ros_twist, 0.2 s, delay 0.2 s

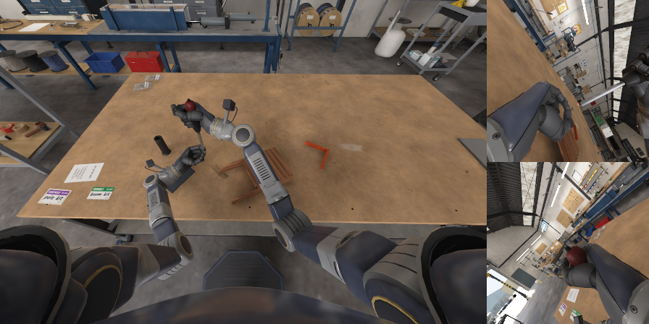R 505 223 372, -23 97 3, 97 23 7, 0, tips 34 65 102, 20 39 67, 5 37 68, -10 32 63, -22 31 60. L 520 152 168, 0 -98 20, -100 0 0, 0, tips 18 -42 106, 19 -54 108, 6 -45 63, -10 -43 56, -22 -42 51. Base. Head 0 55. Camera 106 1 698, 57 0 -82, 0 -100 0

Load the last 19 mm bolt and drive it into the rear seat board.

right_twist: {linear: {x: -0.003, y: 0.000, z: -0.012}, angular: {x: 0.00, y: 0.00, z: 0.00}}
right_gripper: {position: 0.000}
right_thumb: {thumb_x: 0.007, thumb_y: -0.001, thumb_z: -0.003}
right_index: {index_x: 0.000, index_y: 0.000, index_z: 0.000}
right_middle: {middle_x: 0.000, middle_y: 0.000, middle_z: 0.000}
right_ring: {ring_x: 0.000, ring_y: 0.000, ring_z: 0.000}
right_little: {little_x: 0.000, little_y: 0.000, little_z: 0.000}
left_twist: {linear: {x: 0.000, y: 0.000, z: 0.000}, angular: {x: 0.00, y: 0.00, z: 0.00}}
left_gripper: {position: 0.000}
left_thumb: {thumb_x: 0.000, thumb_y: 0.000, thumb_z: 0.000}
left_index: {index_x: 0.000, index_y: 0.000, index_z: 0.000}
left_middle: {middle_x: 0.000, middle_y: 0.000, middle_z: 0.000}
left_ring: {ring_x: 0.000, ring_y: 0.000, ring_z: 0.000}
left_little: {little_x: 0.000, little_y: 0.000, little_z: 0.000}
cmd_vel: {linear: {x: 0.000, y: 0.000}, angular: {z: 0.00}}
head: {pan: 0.00, tilt: 0.00}
